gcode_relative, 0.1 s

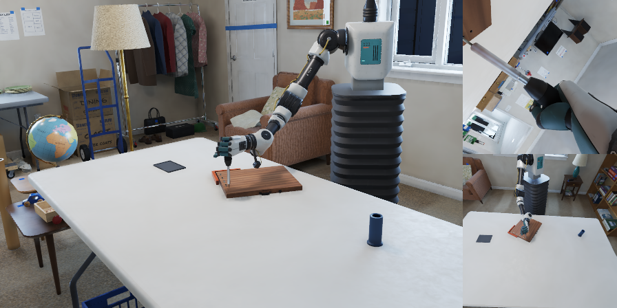R 503 -644 180, 3 -100 -1, 100 3 4, 0, tips 35 64 102, 20 38 68, 5 37 68, -10 34 62, -23 34 56. Base. Camera 2206 -254 692, -94 -17 -29, -17 98 -4

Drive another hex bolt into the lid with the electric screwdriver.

G91 G1 X1.1 Y-1.1 Z-0.3
